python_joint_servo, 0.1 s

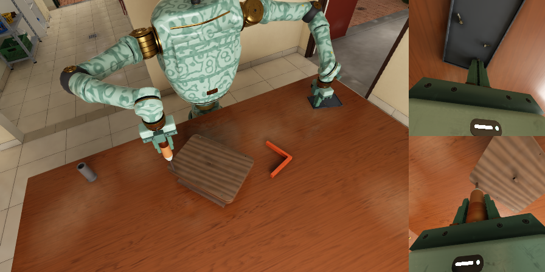R joints 107 60 -99 107 128 -107 87, 465 -307 243, -1 -1 -100, 10 100 -1, 34. L joints 35 81 -61 99 95 -69 -63, 353 494 15, 0 0 -100, 98 -18 0, 2. Torso joints 316. Base. Camera 988 -295 840, -64 17 -75, 37 92 -11
right.servo_j([1.869, 1.046, -1.722, 1.876, 2.241, -1.870, 1.518])
right.gripper.move(0.034)
left.servo_j([0.617, 1.422, -1.065, 1.722, 1.652, -1.206, -1.096])
left.gripper.move(0.002)
torso.move(0.316)
base.move(0.000, 0.000, 0.000)

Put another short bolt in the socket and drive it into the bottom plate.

right.servo_j([1.858, 1.050, -1.721, 1.877, 2.229, -1.857, 1.509])
right.gripper.move(0.024)
left.servo_j([0.629, 1.449, -1.055, 1.755, 1.674, -1.230, -1.082])
